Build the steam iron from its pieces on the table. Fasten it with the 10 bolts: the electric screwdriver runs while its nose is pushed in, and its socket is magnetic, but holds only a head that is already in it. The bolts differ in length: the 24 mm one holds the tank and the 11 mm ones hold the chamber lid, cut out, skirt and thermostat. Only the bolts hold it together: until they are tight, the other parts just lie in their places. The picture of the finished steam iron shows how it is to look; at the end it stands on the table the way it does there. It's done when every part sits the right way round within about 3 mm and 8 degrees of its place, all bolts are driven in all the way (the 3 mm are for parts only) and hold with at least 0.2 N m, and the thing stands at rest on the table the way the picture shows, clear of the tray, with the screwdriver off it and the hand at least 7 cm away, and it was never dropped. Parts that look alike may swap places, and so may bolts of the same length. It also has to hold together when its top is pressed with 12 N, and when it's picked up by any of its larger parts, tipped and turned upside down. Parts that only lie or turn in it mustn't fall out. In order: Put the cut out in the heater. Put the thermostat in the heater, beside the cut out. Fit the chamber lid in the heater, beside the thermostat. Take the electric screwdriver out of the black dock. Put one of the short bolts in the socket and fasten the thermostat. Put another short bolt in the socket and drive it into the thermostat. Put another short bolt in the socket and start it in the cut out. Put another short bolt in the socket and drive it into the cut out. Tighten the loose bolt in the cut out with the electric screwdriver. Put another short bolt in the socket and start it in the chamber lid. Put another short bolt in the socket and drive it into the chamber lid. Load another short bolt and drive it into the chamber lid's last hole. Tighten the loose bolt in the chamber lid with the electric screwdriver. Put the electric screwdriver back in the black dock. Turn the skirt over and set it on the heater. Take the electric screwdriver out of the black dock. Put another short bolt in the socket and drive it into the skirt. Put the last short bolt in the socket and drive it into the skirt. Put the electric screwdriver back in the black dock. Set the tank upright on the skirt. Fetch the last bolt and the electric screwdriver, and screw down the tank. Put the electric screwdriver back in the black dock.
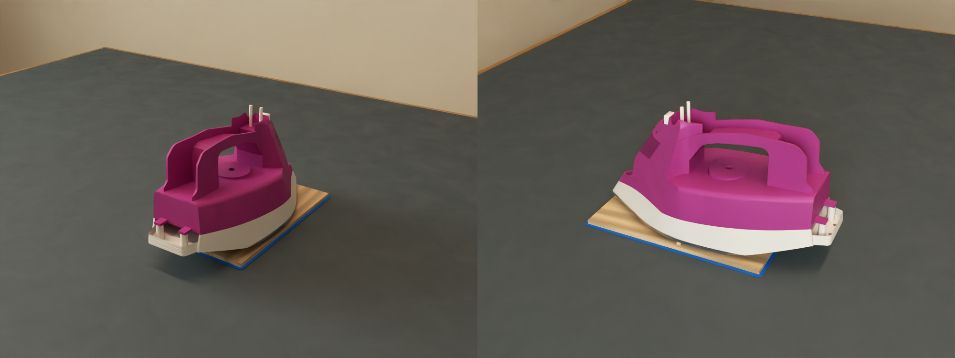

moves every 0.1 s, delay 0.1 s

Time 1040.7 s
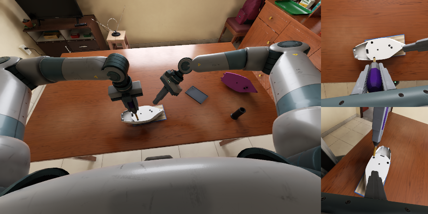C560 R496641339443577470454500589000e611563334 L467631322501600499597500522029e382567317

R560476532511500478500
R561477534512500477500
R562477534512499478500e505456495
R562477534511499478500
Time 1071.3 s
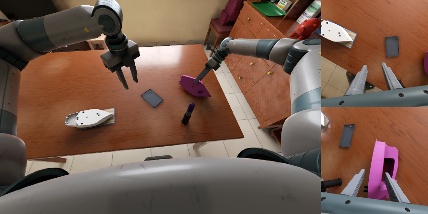C560 R566653389453586481558546567062e622559327 L464603341501600500568499574046e385550321

L433494513500481501500
L433493513500483501500
L433494513500484501500
L433494513501486501500
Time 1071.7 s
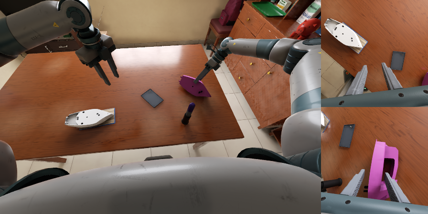C560 R566653389453586481558546567062e622559327 L442601346501600500550500586046e369550309

L432494513501487501500
L432494513501489501500
R500499499 L433494513500490500500
L435495513500492500500e480495473
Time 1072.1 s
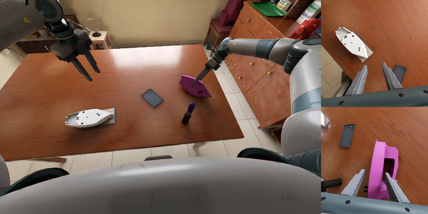C560 R566653389453586481558546567062e622559328 L420599351500600500537499593046e358549297

L444495512500494501500
L455495509501495501500
L473496505
L487498502
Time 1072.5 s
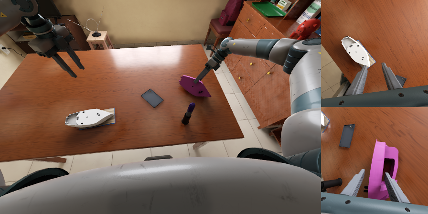C560 R566653389453586481558546567062e623559328 L402598355501600500530500595046e352548288

hold
hold
hold
hold
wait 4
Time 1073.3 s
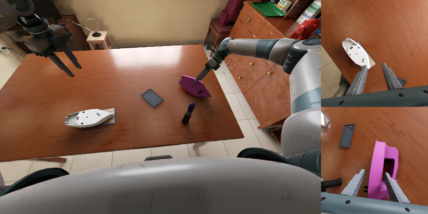C560 R566653389453586481558546567062e622559328 L400598356500600501529499596046e351548287

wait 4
R501500499
R502502500501501501500
R502504500
R501505500
R499505499
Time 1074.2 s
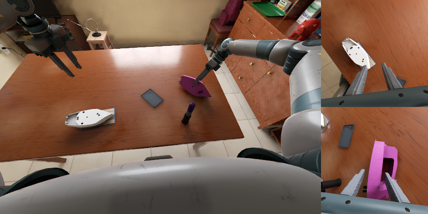C560 R567654390453586482559546567062e623560327 L400598356500600501529499596046e351548287

R498503499
hold
hold
hold
hold
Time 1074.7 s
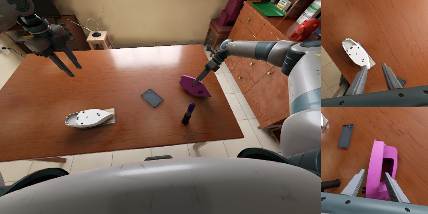C560 R566655390452586482559546567062e622561327 L400598356500600501529499596046e351548287

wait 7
R500499499500500500460
R500499499500500500460
R500499498500500500460
R500499499500500500490
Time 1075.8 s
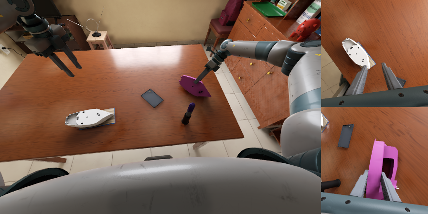C560 R566655390452586483559546567038e622561327 L400598356500600501529499596046e351548287

R500499498500500500490
R500499498500500500490
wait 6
R500499499
hold
hold
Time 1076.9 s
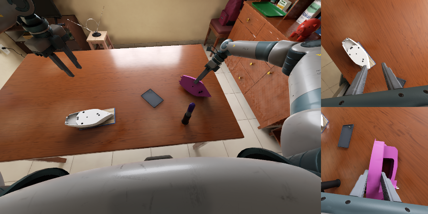C560 R566655390452586483559546567038e623561327 L400598356500600501529499596046e351548287

hold
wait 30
R500494499 L505501499499497498500
R500486499 L513505500498491494500
R499474499500499500500 L523510500496482488500
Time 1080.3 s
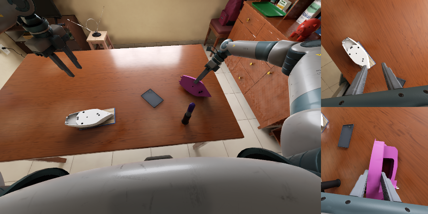C560 R566655390453586482559546567038e622561327 L400598356501600500528499596046e351548287

R498462498501498501500 L530513500493472481500
R488457494503495502500 L533514499490466477500
R473459488506491503500e505477498 L532512499486463475500
R458465482508486503500 L530510498483462475510
